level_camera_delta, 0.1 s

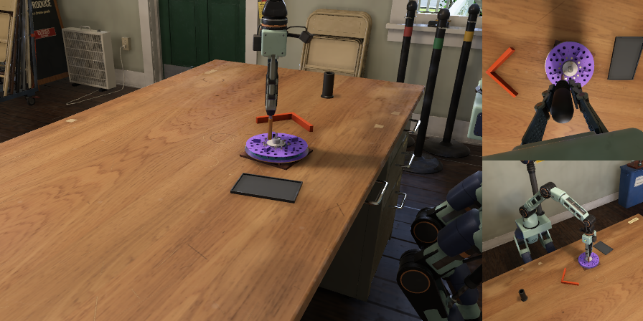R 81 365 1162, -1 100 0, -4 0 -100, 32. Base. Camera 509, 0 42 91, 100 -1 0

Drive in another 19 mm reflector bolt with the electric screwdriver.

R500504500500500500468 B500500500
